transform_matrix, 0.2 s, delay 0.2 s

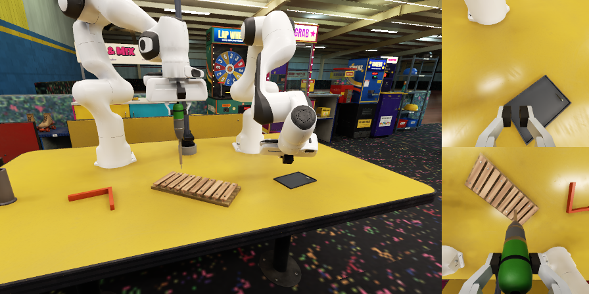R 394 -87 290, 0 0 -100, 1 -100 0, 36. L 460 309 110, -68 29 -68, 40 92 -1, 11. Camera 1155 -175 401, -91 29 -30, 30 95 1
right matrix: 1.000 0.008 -0.005 0.394 0.008 -1.000 0.004 -0.087 -0.005 -0.004 -1.000 0.290; gripper: 0.036
left matrix: -0.617 0.402 -0.676 0.460 0.276 0.916 0.293 0.309 0.737 -0.005 -0.676 0.110; gripper: 0.011

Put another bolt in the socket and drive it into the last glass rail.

right matrix: 1.000 0.004 -0.007 0.379 0.004 -1.000 -0.002 -0.157 -0.007 0.002 -1.000 0.265; gripper: 0.000
left matrix: -0.483 0.790 -0.378 0.461 0.621 0.613 0.488 0.327 0.617 0.000 -0.787 0.106
